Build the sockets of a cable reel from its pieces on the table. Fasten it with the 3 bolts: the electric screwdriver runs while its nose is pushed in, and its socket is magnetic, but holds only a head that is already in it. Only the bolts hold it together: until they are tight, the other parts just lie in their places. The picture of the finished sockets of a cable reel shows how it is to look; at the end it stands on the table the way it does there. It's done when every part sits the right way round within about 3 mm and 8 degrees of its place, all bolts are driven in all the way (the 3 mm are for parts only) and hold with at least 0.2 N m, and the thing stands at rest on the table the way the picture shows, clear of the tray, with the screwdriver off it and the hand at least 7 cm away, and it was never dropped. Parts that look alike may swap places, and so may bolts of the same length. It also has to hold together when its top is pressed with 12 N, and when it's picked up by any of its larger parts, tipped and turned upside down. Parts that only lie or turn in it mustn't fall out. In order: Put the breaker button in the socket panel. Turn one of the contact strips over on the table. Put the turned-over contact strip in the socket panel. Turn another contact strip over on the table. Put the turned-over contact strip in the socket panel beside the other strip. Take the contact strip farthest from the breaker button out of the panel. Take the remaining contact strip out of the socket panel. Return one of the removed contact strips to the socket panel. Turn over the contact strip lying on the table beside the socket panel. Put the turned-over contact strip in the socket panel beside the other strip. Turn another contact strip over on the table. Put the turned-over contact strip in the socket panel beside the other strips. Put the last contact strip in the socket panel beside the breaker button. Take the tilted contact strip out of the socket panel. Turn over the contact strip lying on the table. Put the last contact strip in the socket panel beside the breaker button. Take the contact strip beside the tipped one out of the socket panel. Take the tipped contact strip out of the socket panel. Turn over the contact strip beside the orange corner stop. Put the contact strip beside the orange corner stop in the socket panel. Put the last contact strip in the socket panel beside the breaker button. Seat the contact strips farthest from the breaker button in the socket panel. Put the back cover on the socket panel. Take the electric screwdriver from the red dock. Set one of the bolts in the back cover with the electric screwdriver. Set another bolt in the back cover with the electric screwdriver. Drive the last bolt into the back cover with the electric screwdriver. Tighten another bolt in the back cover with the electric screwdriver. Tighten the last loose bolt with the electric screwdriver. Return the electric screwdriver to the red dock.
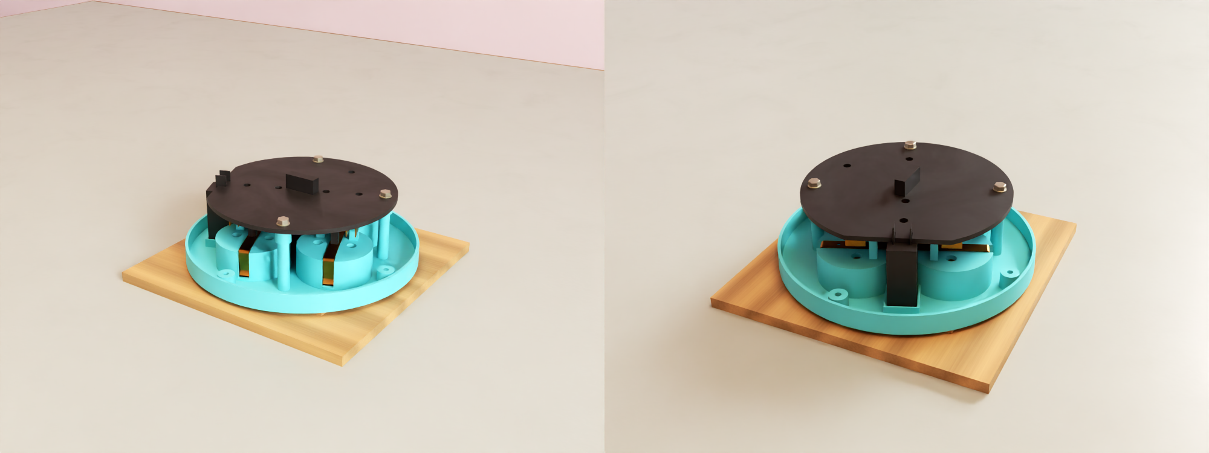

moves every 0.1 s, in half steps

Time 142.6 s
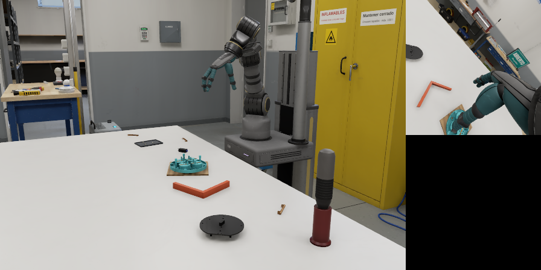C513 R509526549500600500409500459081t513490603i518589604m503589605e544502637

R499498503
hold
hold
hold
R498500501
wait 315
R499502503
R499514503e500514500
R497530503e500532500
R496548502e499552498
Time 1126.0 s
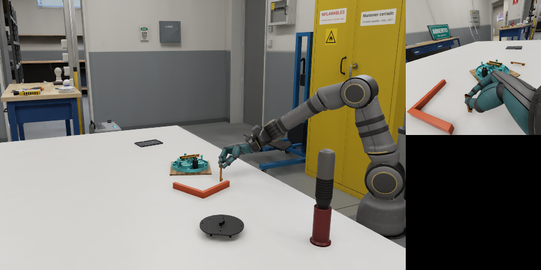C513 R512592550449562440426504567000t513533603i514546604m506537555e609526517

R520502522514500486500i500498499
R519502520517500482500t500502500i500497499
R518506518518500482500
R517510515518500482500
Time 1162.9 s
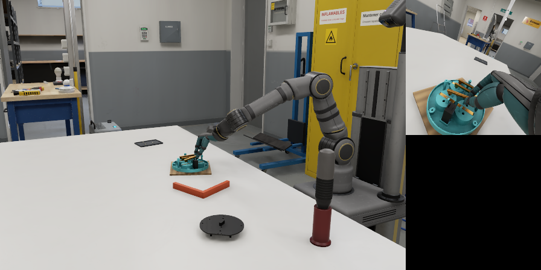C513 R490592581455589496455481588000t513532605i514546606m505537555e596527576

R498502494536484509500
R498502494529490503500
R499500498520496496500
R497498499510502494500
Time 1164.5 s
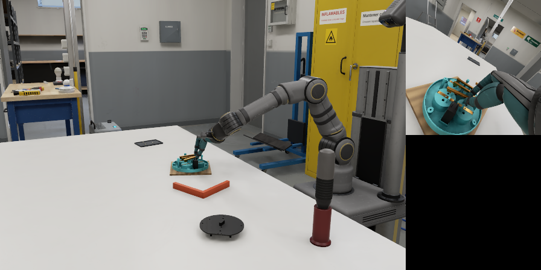C513 R490592581466593510464477590000t513532605i514546606m505537555e590531572

R495500504476510484500
R497498503479508485500
R497498503481508484500
R500498504481506484500
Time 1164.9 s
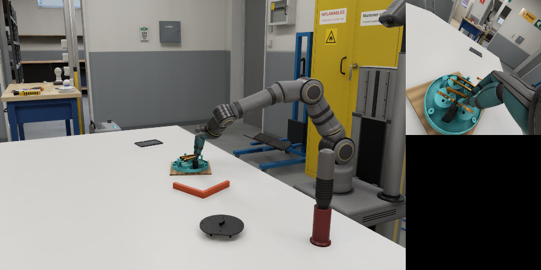C513 R490592581475597499468492594000t513532605i514546606m505537555e587532574

R499498503478506483500
R499498503489498489500
R500500500507486497500
R501500497526478507500
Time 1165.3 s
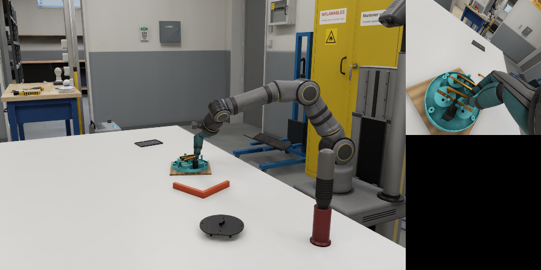C513 R490592581481598493467501594000t513532605i514546606m505537555e585533575

R502500495535478512500
R501500497520488507500
R498500501497500497500
R496500506476510488500
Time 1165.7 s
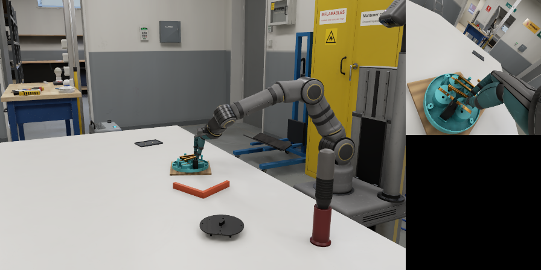C513 R490592581478597503459488591000t513533605i514546606m505537555e588532574

R496500506467514483500
R497498503480508489500
R500498500504498498500
R503500497525488507500
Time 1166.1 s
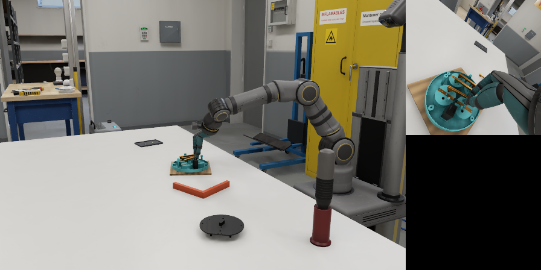C513 R490592582484599493464501593000t513532605i514546606m505537555e585533575

R502500495534484514500
R501500497520490507500
R501498502497500497500
R498498505477510490500
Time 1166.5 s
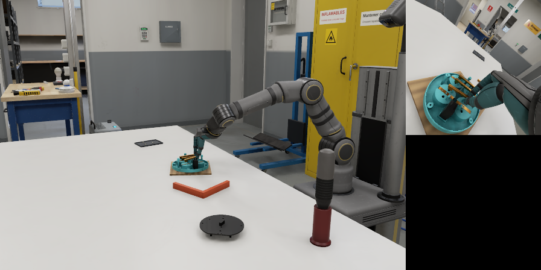C513 R490592581480598503458489590000t513532605i514546606m505537555e587532573

R499500507467514488500
R500502504478508494500
R501502502500498504500
R502502499513492510500
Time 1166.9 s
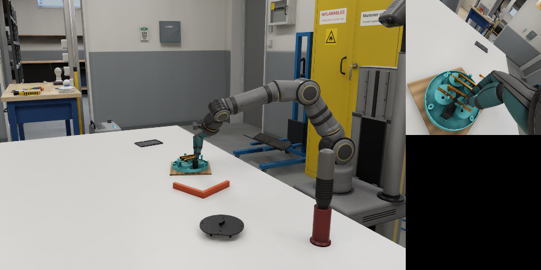C513 R490593582484598492463502593000t513532605i514546606m505537555e586533575

hold
hold
hold
hold
hold
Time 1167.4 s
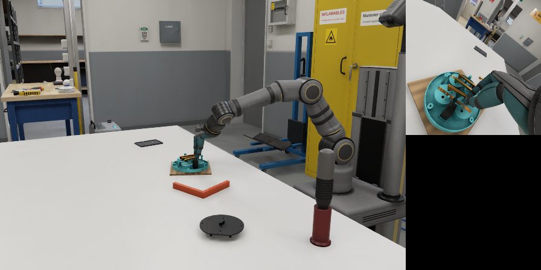C513 R490593582481598497460495591000t513532605i514546606m505537555e587532575

hold
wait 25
Rt500507498i501493497
R498500501500498500500t500503499i500497499
Rt500499500i500501500
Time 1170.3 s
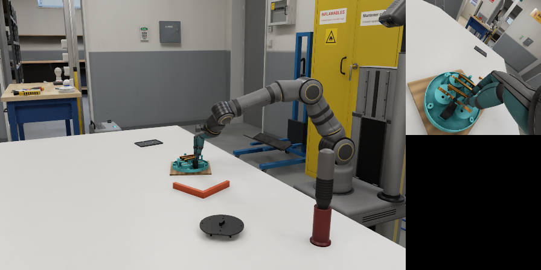C513 R490593582481598497460495591000t513532605i514546606m505537555e587532575

R500500500500496500500t500499500i500501500
R500500500500496500500t500499500i500502500
R500500500500496500500t500498500i499502500
R500500500t500495500i499504500
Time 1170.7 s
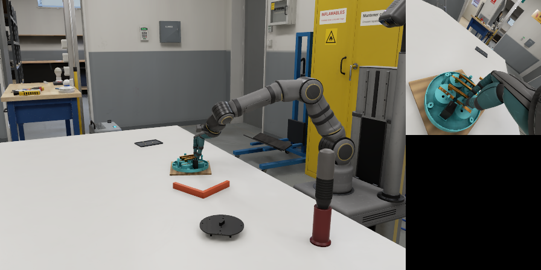C513 R490593582481598496458495591000t513530605i513548606m505537555e588531575

Ri499505500m500500504
Rt500497499
Rt500499499i500502500
Rt500500499m500500502
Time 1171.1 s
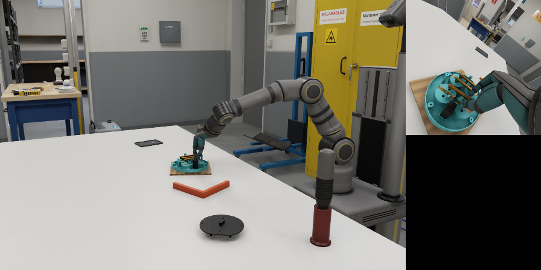C513 R490593582481598496457495590006t513526605i513552606m505537558e588531575

Rm500500502
hold
Rm500500502
hold
R500494500m500500502
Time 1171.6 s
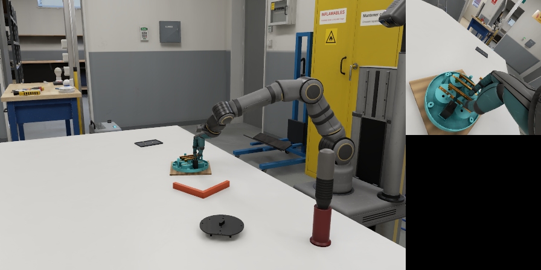C513 R490593582481598496457495590006t513526604i513552606m506537561e588531575

R501486502
R503476501
R502468499
R502468499
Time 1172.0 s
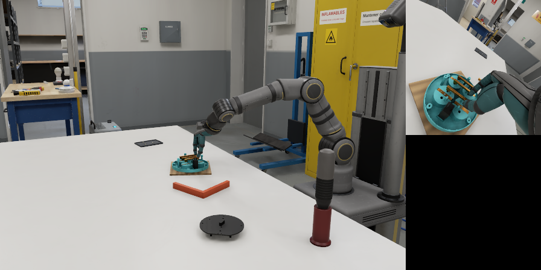C513 R490590582481598496457495590006t513526604i513552606m506537562e589531575

R500472500
R500482500
hold
hold
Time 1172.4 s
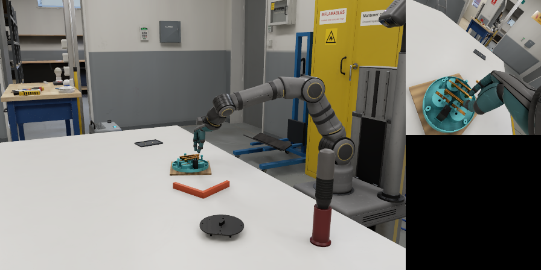C513 R490586581481598496457495590006t513526604i513552606m506537562e589530575

hold
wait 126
R500498506t500499500i500501499
R502498521499500503500
R506498541496500506500i500501500
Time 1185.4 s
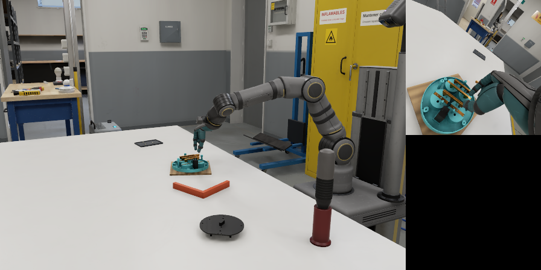C513 R491586583480598496457495590007t513526604i513553605m506537562e589530576

R509500565495498509500
R513498585491498510500
R517500601490498513500
R518500609488500513500
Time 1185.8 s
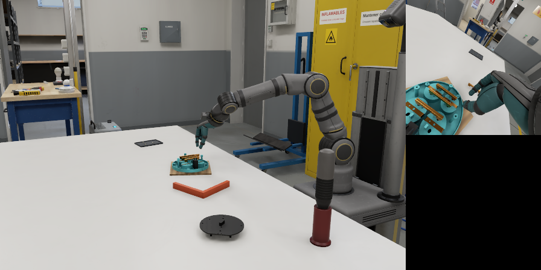C513 R492586597474596491457497590007t513525604i513553605m506537562e594527580

R519504615487500516500
R518506618487500516500
R518512620487498516500
R517520612489498515500
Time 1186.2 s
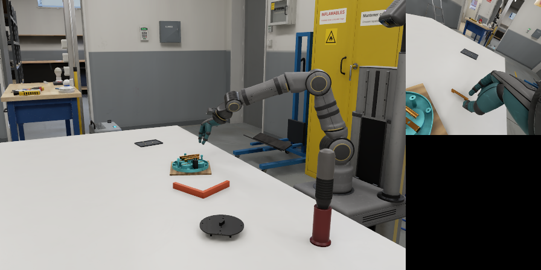C513 R495587616466593483456500590007t513525604i513553605m506537562e599525585

R514540583492500512500
R510552550495500509500
R505550522
R501536508499500503500
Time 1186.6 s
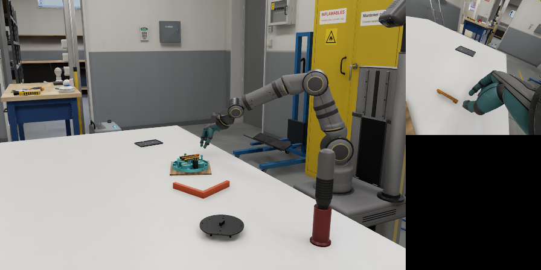C513 R496595625462590480456501590007t513525604i513553605m506537562e598526588

hold
hold
hold
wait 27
R494502496t500502499i500497499
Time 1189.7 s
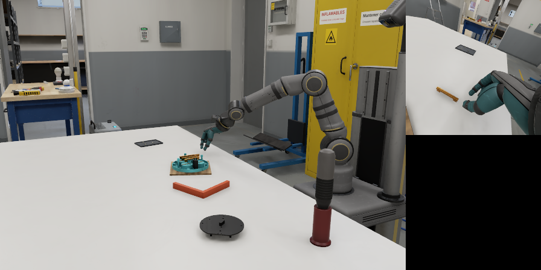C513 R496596625461590480456501590007t513525604i513553605m506537562e597526588

R484506493t501512497i502488496m500500498
R473512487t502522492i504478491m500500497
R465516484t504530485i506472484
R470520484t503523488i504480488m500500497
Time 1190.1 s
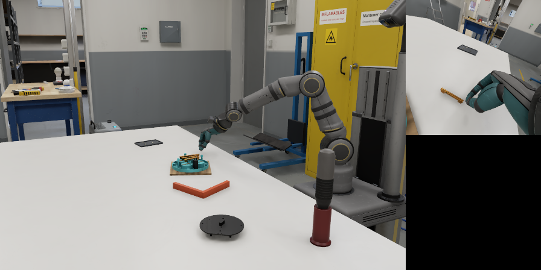C513 R493598623462590480456501590000t513535602i515542602m506537560e594527587

R478520489t499492503i498509504m500500502
R491520493m500500502
R497520497e493504505
R499516498m500500502
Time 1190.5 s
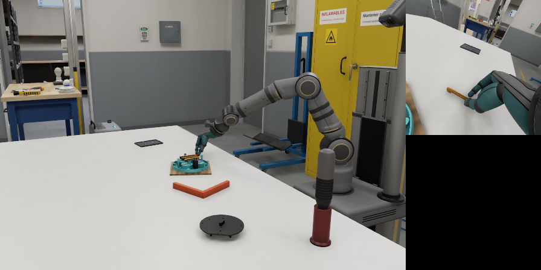C513 R490601621461590480456501590002t512529604i513550605m506537561e591529587

R500510500
Rt501499500
hold
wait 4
Ri500501499
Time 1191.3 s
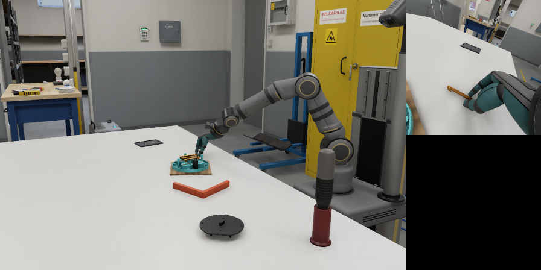C513 R491603621461590480456501590004t513528604i513551606m506537563e591529588

hold
hold
hold
R498500501i500500501
Rt499499500
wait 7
Re498500490
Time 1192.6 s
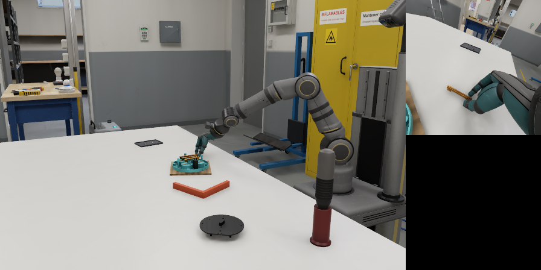C513 R491603622461590480456501590004t513527604i513551606m506537563e591529588

hold
hold
hold
hold
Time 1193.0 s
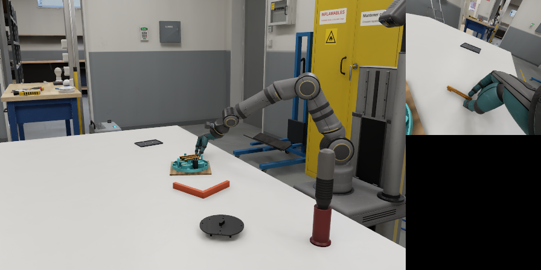C513 R491603622461590480456501590004t513527604i513551606m506537563e591529586

Rt499500500i499501499
hold
Ri500501500
Rt500500501
Ri500500501
Ri500499500
hold
